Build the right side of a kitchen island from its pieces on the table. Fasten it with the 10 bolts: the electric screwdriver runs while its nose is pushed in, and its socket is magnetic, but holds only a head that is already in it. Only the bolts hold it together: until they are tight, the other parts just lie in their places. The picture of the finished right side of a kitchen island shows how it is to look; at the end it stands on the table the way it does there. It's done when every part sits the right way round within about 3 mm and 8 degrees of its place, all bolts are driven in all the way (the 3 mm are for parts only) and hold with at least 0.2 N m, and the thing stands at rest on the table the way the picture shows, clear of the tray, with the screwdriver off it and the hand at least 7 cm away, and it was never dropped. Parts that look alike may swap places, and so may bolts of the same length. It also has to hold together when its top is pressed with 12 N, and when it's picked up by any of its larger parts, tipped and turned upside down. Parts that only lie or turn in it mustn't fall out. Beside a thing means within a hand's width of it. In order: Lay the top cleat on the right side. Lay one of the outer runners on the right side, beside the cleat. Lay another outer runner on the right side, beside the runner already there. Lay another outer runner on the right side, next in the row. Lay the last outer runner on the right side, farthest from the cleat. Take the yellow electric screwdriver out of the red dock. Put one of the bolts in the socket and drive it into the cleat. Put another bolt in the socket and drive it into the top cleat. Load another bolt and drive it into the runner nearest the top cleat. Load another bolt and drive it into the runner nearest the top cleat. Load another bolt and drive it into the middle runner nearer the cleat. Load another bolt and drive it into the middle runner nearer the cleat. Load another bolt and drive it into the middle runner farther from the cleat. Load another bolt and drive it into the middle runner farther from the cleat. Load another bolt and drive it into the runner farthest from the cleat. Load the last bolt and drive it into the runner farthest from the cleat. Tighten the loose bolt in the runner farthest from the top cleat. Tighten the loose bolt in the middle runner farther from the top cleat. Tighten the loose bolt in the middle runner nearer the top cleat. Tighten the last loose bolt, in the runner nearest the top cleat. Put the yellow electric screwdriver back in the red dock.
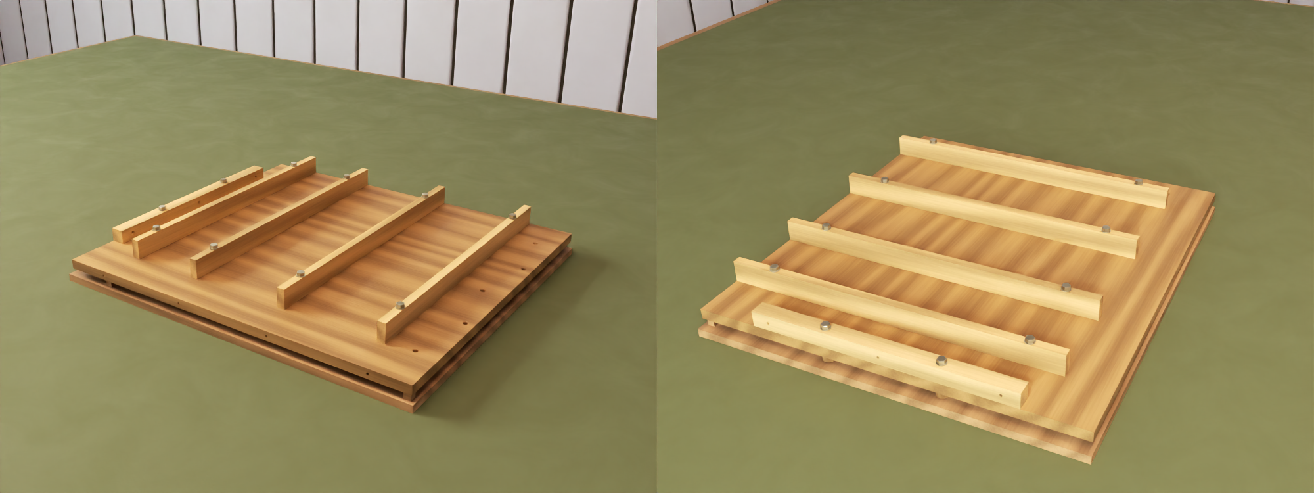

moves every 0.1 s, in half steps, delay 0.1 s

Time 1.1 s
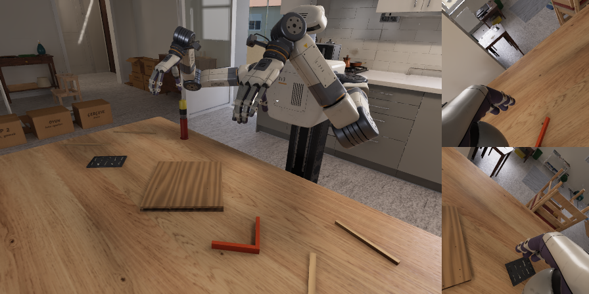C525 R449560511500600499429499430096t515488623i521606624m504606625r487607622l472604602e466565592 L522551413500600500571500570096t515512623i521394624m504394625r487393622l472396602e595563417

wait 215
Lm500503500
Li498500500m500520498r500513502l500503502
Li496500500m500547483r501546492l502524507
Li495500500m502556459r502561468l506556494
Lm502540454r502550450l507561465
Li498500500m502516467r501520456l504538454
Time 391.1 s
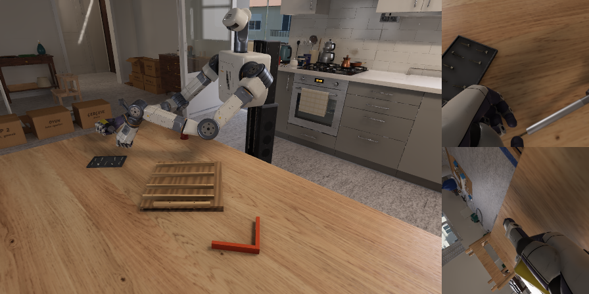C525 R343614560437457436445584498000t568594579i522556592m505549588r489545583l471549578e437612654 L388633540492578562563456564005t517467606i518439608m506457574r490460566l479461560e488607521

hold
hold
hold
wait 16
Ri500497495
hold
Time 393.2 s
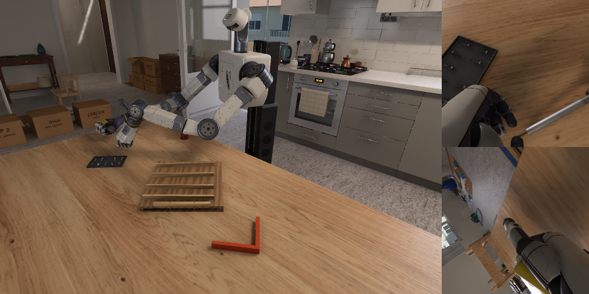C525 R343614560437457436445584498000t568594579i523556592m505549588r489545583l471549578e437612654 L388633540492578562563456564005t517467606i518439608m506457574r490460566l479461560e488607521

Rm500499494
hold
Rm500499494
hold
R502496496502500501500 L501496498
R509480485507500510500 L501486487498502499500
R516462470513498519500 L502474472495508502500
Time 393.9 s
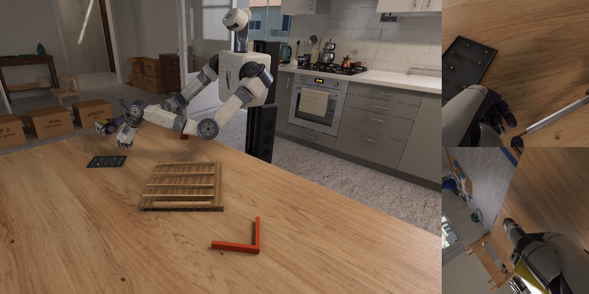C525 R343613560437457435444583498000t568594579i524555592m505549587r489545583l471549577e437612654 L388633540492578562563456564005t517467606i518439608m506457574r490460566l479461560e488607520

R525438454521498532500 L494472455487518505500
R531426444526498539500 L487480448477530507500
R534414436530496545500 L478486443472538509500
R534412436530496545500m500499494e479472473 L476490443469540510500
R536408433531496547500 L476490443468540512500
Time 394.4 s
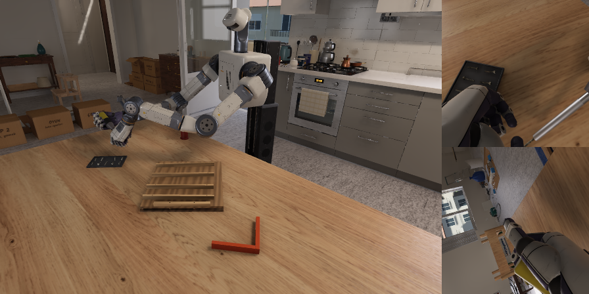C525 R350597548452454425422562511000t568594579i524555592m505549587r489545583l471549577e435609647 L386628529500586550577468555005t517467606i518439608m506457574r490460566l479461560e485599515

R536410431531496547500 L478492443468542512500t500499500
R536408433531496547500 L478492443468542512500
R532408435531496547500e471452471 L478492443468542512500
R531408437531496547500 L478490448468540512500
R529408436531496547500r500499495 L480490449468540512500
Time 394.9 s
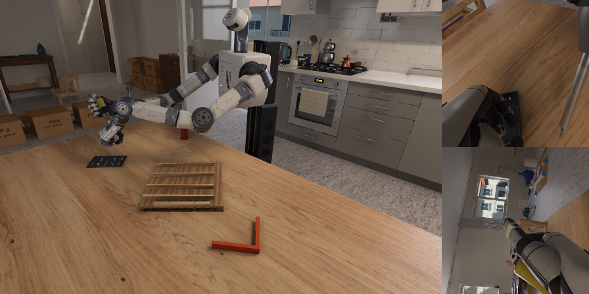C525 R359576532473460413405523519000t568594579i524555592m505549587r489545583l471549577e429599640 L380627514505597525594487530004t517467606i518439608m506457574r490460566l479461560e482591511

R529414436530496545500 L481490451470538513500t500498499i500503499m500500499r500500499l500500499
R530420441527498541500 L482494452473536512500t501495498i501505498m500500497r500500497l500500497
R526434453522498534500 L485496462479528508500t501500500i499500500m500500501r500499500l500499500
R520450465517498525500e485460484 L488496474484520506500t500502501m500500501r500500501l500500501
R508472484m500499494 L494496489492510503500i499498501
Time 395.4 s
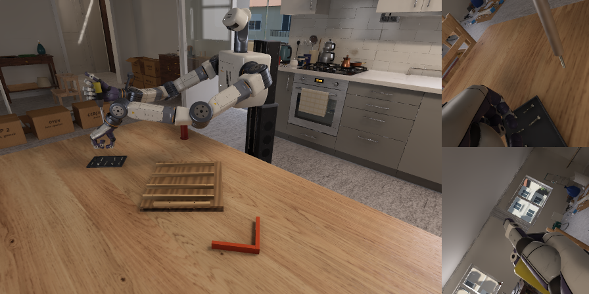C525 R366558517487472405403485518000t568594579i524555592m505548587r489545583l471549577e424588632 L375625502501600502600499504000t518464606i518441607m506457573r490460565l479461559e480585510

R503488495
hold
R500498500502500501500
R500498500
hold
hold
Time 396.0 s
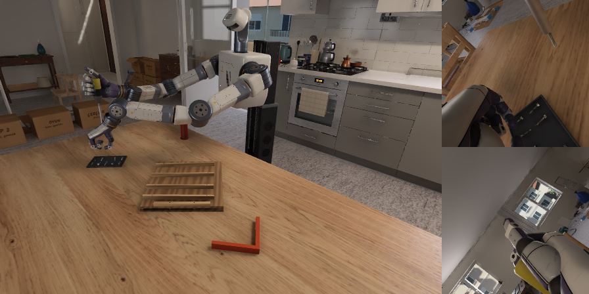C525 R367556516488475404403481517000t568594579i524555592m505548587r489545583l471549577e424586632 L375625501500600500600500501003t518467607i518440608m506457574r490460566l479461560e480585510

B499502504
B496510518
B493521536
B490530550
L507500490 B490531553
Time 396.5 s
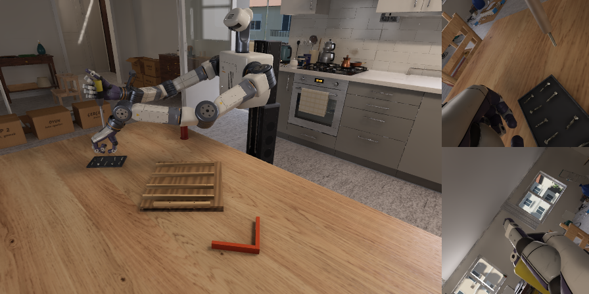C525 R380556497496474403402481509000t568594579i524555592m505548587r489545583l471549577e427586617 L390625482500600499600500510003t518467607i518440608m506457574r490460566l479461560e494585500

B493526544
B497515525
L492500512498502499500 B499508514
B498511520
L499500502 B496521537
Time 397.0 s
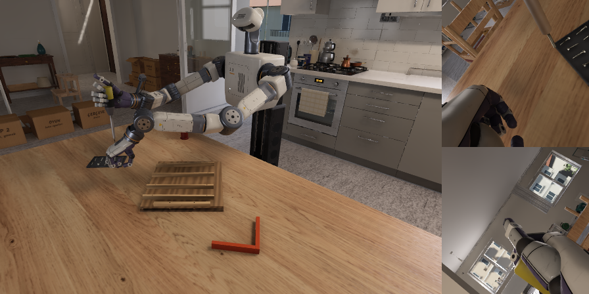C525 R398556474506474404402481499000t568594579i524555592m505548587r489545583l471549577e433586598 L410625461500600499598500519003t518467607i518440608m506457574r490460566l479461560e512585488

B496530550
B497532553
B498526542
Rl500499498 L495498506 B499515524
B500509514
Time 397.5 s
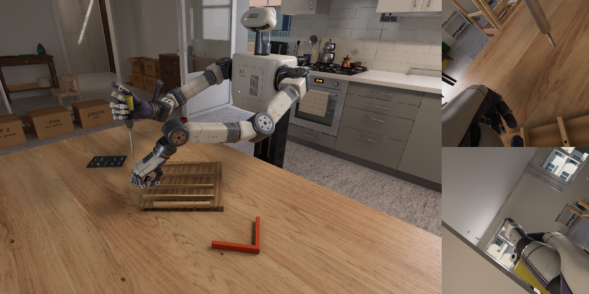C525 R431556441521475406403480484000t568594579i524555592m505548587r489545583l471549577e444586570 L443625430499600500594501534004t518467607i518440608m506457574r490460566l479461560e539585474

B500513522
B500524539
Rm500499494 B501532551
B502533551
B503525539
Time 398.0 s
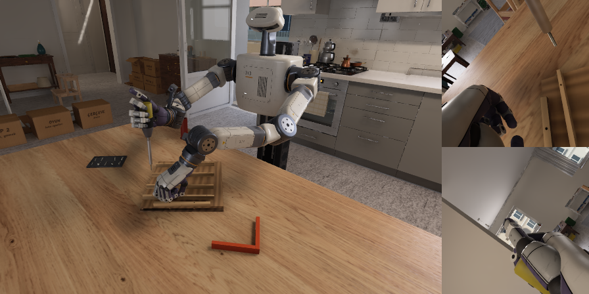C525 R460556416534475409407480470000t568594579i524555592m505548587r489544583l471548577e456586547 L474625407500600500589500547004t518467607i518440608m506457574r490460566l479461560e562585464

B502512519
hold
hold
Rr500499495
hold
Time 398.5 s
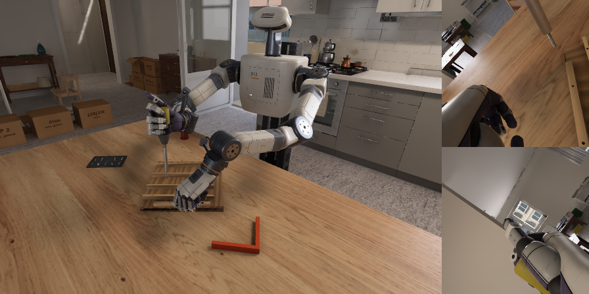C525 R466556412536474410407481468000t568594579i524555592m505548587r489544583l471548577e459586541 L480625403500600499587500549004t518467607i518440608m506457574r490460566l479461560e568585462

hold
hold
Rr500499494
hold
Rm500499494
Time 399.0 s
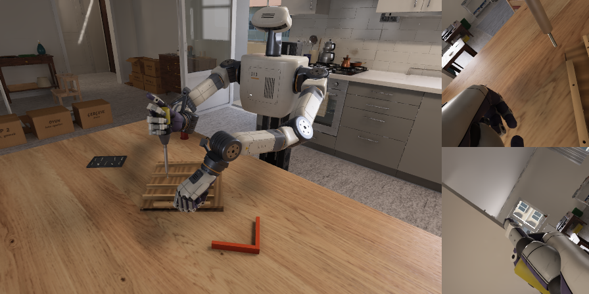C525 R466556412536475410407481468000t568594579i524555592m505548587r489544582l471548577e459586541 L481625403500600500587500549004t518467607i518440608m506457574r490460566l479461560e568585461

hold
hold
hold
R500510500 L502506501
R501530498 L503516499
R502556496 L503524499
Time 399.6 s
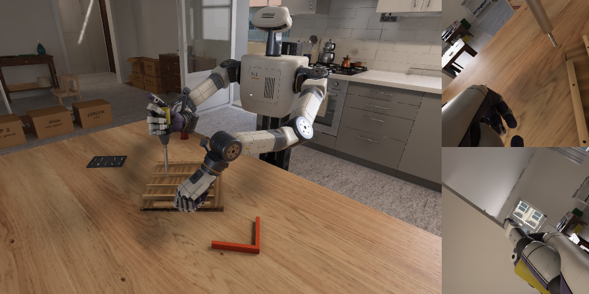C525 R466557412536475410407481468000t568594579i524555592m505548587r489544582l471548577e460588541 L481626403500600500587500549004t518467607i518440608m506457574r490460566l479461560e568585462

R502574496 L500524500
R503574497502498501500l500499498 L500516500
R502558501 L500508500
R502534501
R502520501
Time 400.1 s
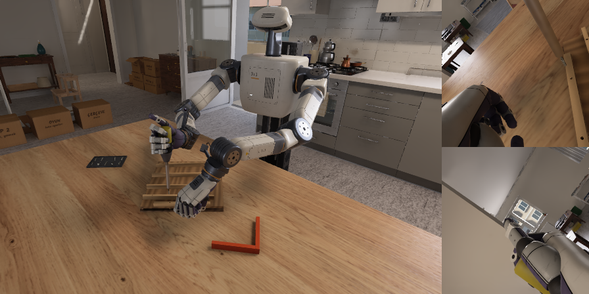C525 R467572411537475411408481467000t568594579i524555592m505548587r489544582l471548577e464594542 L481630402500600500587500549004t518467607i518440608m506457574r490460566l479461560e568586462

R502510501
R502508501
R500506500e498496499
R500506500
R500504500
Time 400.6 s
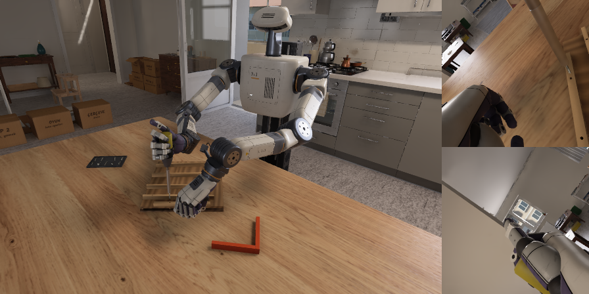C525 R467575411537475411408481467000t568594579i524555592m505548587r489544582l471548577e464594542 L481630402500600500587500549004t518467607i518440608m506457574r490460566l479461560e568586462

hold
hold
hold
hold
hold
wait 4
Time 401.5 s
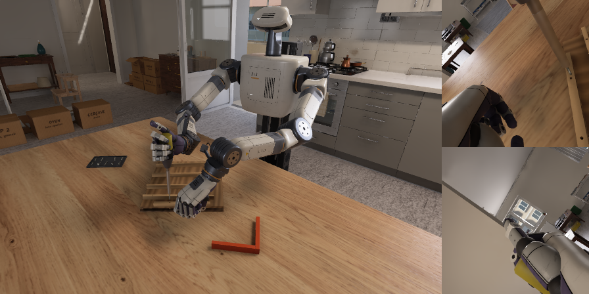C525 R467576411537475411408481467000t568594579i524555592m505548587r489544582l471548577e464595542 L481630402500600500587500549004t518467607i518440608m506457574r490460566l479461560e568586462

hold
hold
hold
hold
hold
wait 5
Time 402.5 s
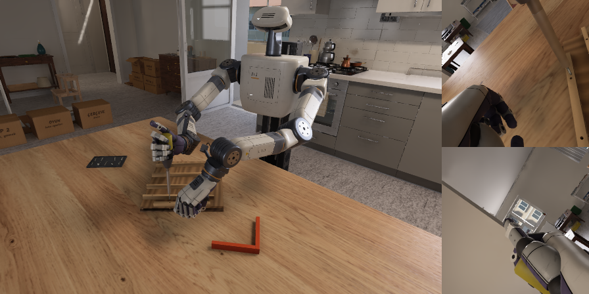C525 R467576411537475411408481467000t568594579i524555592m505548587r489544582l471548577e464595542 L481630402500600500587500549004t518467607i518440608m506457574r490460566l479461560e568586462

hold
hold
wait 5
R501500498
R499502497
R499504497
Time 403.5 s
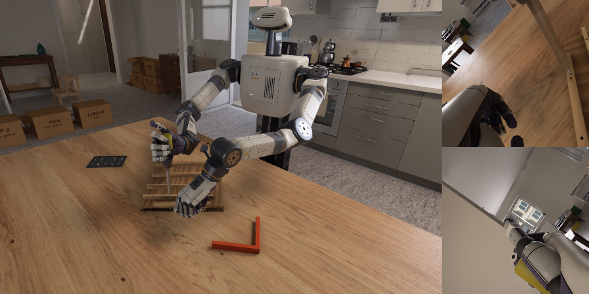C525 R467576411537475411408481467000t568594579i524555592m505548587r489544582l471548577e464595542 L481630402500600500587500549004t518467607i518440608m506457574r490460566l479461560e568586462

R501504498
R503504499
R503504499
R500504500
R498504499
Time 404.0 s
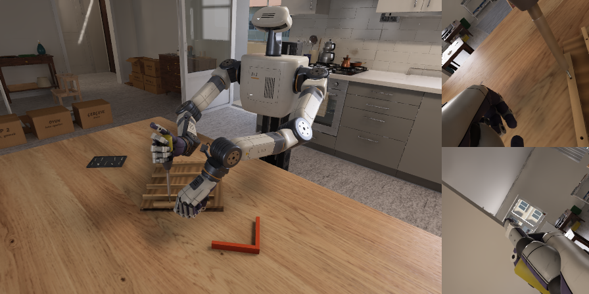C525 R467577411537475411408481467000t568594579i524555592m505548587r489544582l471548577e465595541 L481630402500600500587500549004t518467607i518440608m506457574r490460566l479461560e568586462

R498504499
R500504500
hold
hold
hold
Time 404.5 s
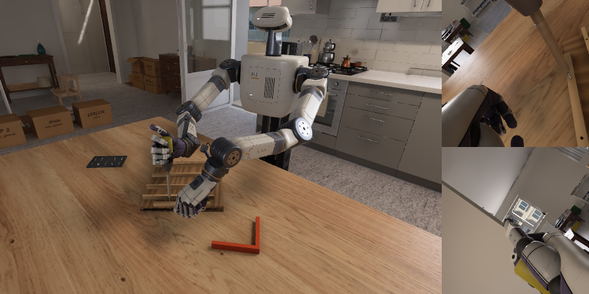C525 R467578411537475411408481467000t568594579i524555592m505548587r489544582l471548577e465595541 L481630402500600500587500549004t518467607i518440608m506457574r490460566l479461560e568586462

hold
hold
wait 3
R500500500
R500502500
hold
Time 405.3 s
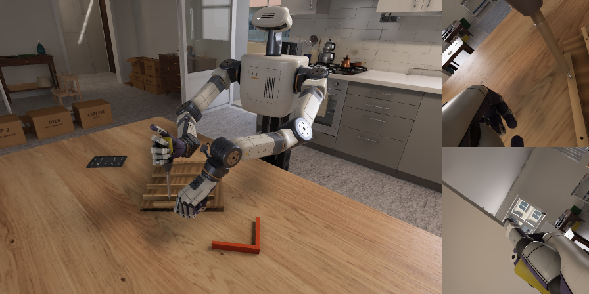C525 R467578411537475411408481467000t568594579i524555592m505548587r489544582l471548577e465595541 L481630402500600500587500549004t518467607i518440608m506457574r490460566l479461560e568586462

R500502500
hold
hold
hold
hold
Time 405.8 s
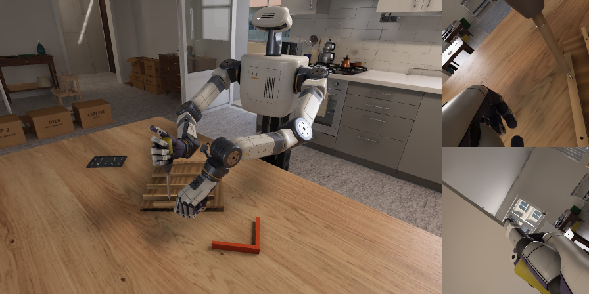C525 R467579411537475411408481467000t568594579i524555592m505548587r489544582l471548577e465595541 L481630402500600500587500549004t518467607i518440608m506457574r490460566l479461560e568586462

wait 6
R500500500
R500502500
hold
hold
R500500500
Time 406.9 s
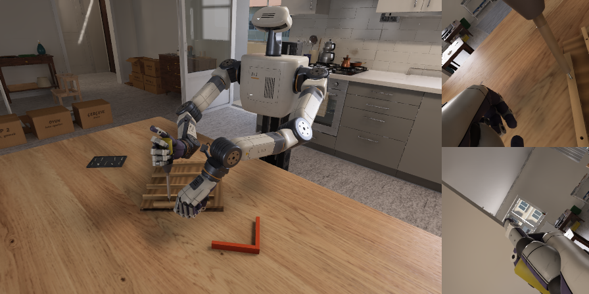C525 R467579411537475411408480467000t568594579i524555592m505548587r489544582l471548577e465595541 L481630402500600500587500549004t518467607i518440608m506457574r490460566l479461560e568586462

hold
hold
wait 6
R500500500
R500502500
hold
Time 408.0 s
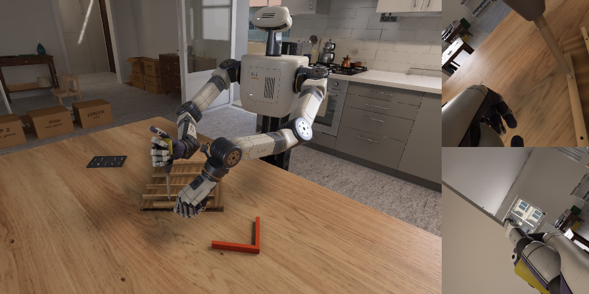C525 R467580411537475411408481467000t568594579i524555592m505548587r489544582l471548577e465595541 L481630402500600500587500549004t518467607i518440608m506457574r490460566l479461560e568586462

hold
hold
hold
hold
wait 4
R500500500
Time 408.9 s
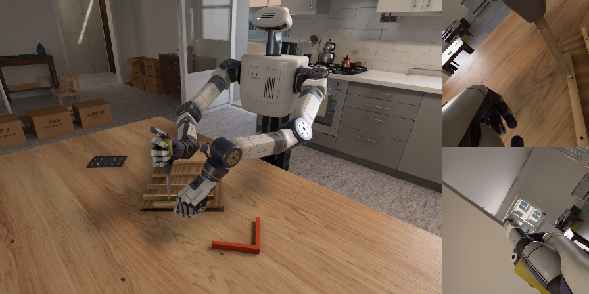C525 R467580411537475411408481467000t568594579i524555592m505548587r489544582l471548577e465595541 L481630402500600500587500549004t518467607i518440608m506457574r490460566l479461560e568586462

R501504498
R501506498
R502506501
R502504501
R500504500
R500504500
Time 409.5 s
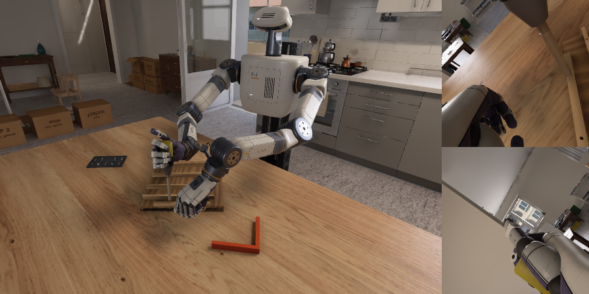C525 R467581411537475411408480467000t568594579i524555592m505548587r489544582l471548577e466596541 L481630402500600500587500549004t518467607i518440608m506457574r490460566l479461560e568586462

R500506500
R502506501
R500504500
R502504501
hold
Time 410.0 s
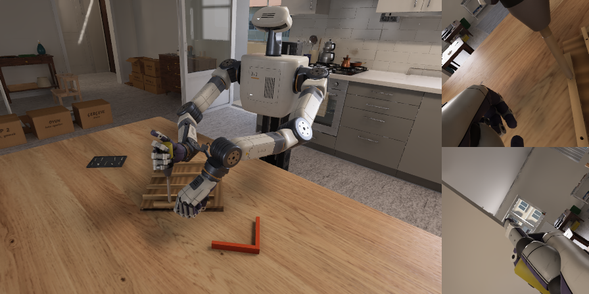C525 R467583411537475411408480467000t568594579i524555592m505548587r489544582l471548577e466596541 L481630403500600500587500549004t518467607i518440608m506457574r490460566l479461560e568586462

hold
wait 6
R498506499
R499508497
R501510498
R501512498
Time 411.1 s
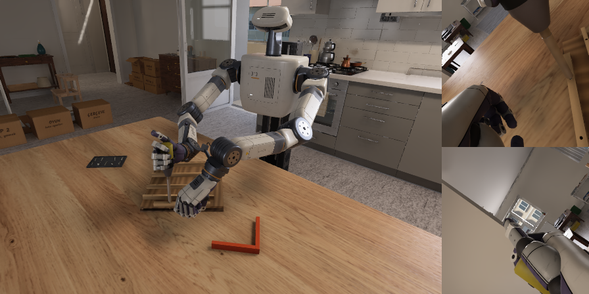C525 R467583411537475411408480467000t568594579i524555592m505548587r489544582l471548577e466596541 L481629403500600499587500549004t518467607i518440608m506457574r490460566l479461560e568586462

R501514498
hold
hold
hold
hold
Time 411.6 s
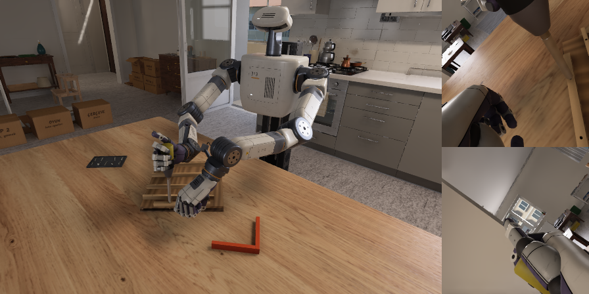C525 R467584410537476410408480467000t568594579i524555592m505548587r489544582l471548577e467596541 L481629403500600499587500549004t518467607i518440608m506457574r490460566l479461560e568586462

hold
hold
hold
hold
hold
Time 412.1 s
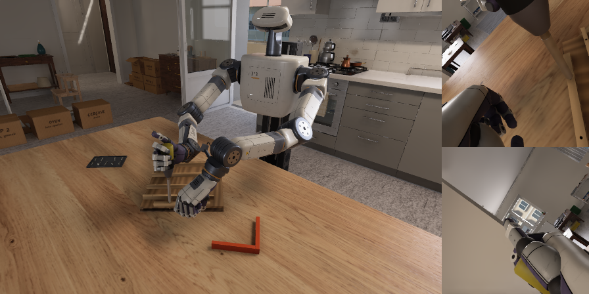C525 R467584410538476410408480467000t568594579i524555592m505548587r489544582l471548577e467596541 L481629403500600499587500549004t518467607i518440608m506457574r490460566l479461560e568586462

hold
hold
hold
hold
hold
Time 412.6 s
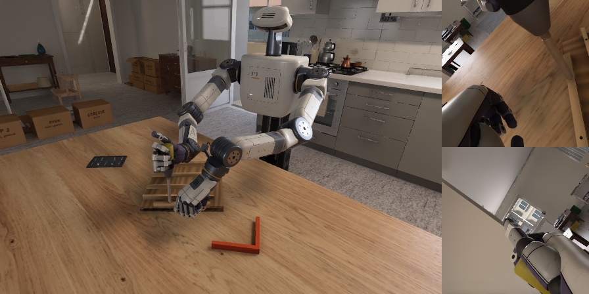C525 R467584410538476410408480467000t568594579i524555592m505548587r489544582l471548577e467596541 L481629403500600499587500549004t518467607i518440608m506457574r490460566l479461560e568586462

hold
hold
hold
hold
Rm500499494
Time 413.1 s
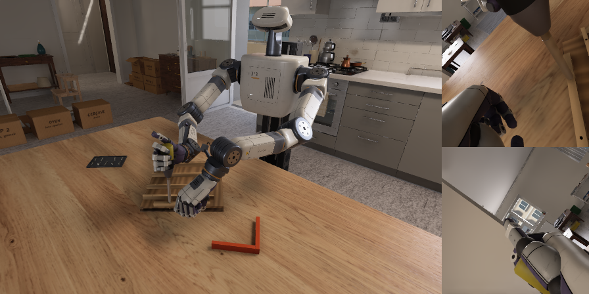C525 R467584410538476410408480467000t568594579i524555592m505548587r489544582l471548577e467596541 L481629403500600499587500549004t518467607i518440608m506457574r490460566l479461560e568586462

hold
hold
hold
hold
hold
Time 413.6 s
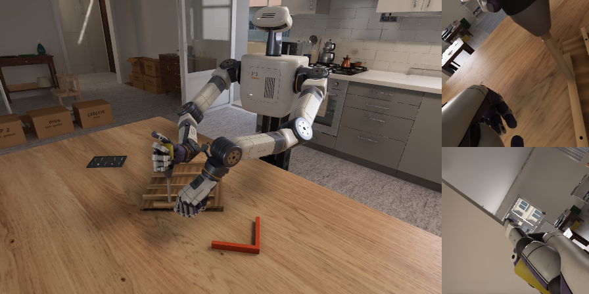C525 R467584410538476410408480467000t568594579i524555592m505548587r489544582l471548577e467596541 L481629403500600499587500549004t518467607i518440608m506457574r490460566l479461560e568586462

hold
hold
hold
R498510499
R498514499
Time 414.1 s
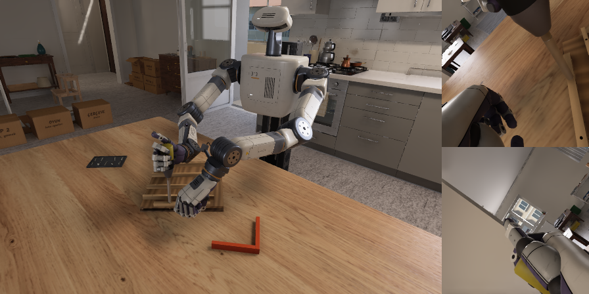C525 R467584410538476411408480467000t568594579i524555592m505548587r489544582l471548577e467596541 L481629403500600499587500549004t518467607i518440608m506457574r490460566l479461560e568586462

R498514499
R500514500
hold
hold
hold
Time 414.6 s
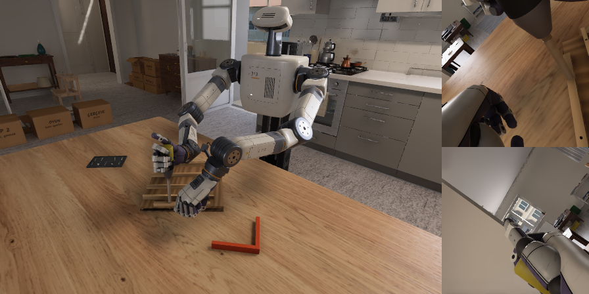C525 R467585410537476410408480467000t569593579i524555592m505548587r489544582l471548577e467596540 L481629403500600499587500549004t518467607i518440608m506457574r490460566l479461560e568586462

hold
hold
hold
hold
hold
